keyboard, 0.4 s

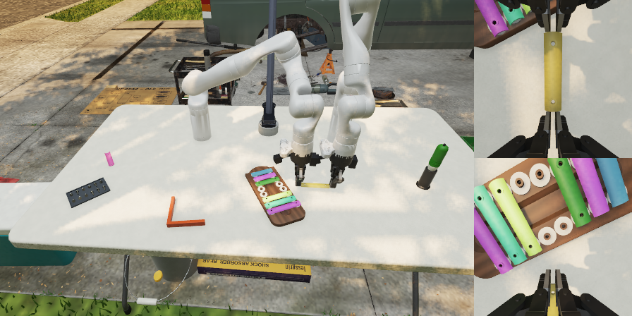R 207 729 772, 3 100 0, 12 0 99, 6. L 334 728 756, -3 100 0, 12 0 99, 6. Camera 790, -2 62 78, 100 3 0

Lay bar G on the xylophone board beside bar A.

R> a68 s4 q11 L> a69 r2 w20 q11 z2
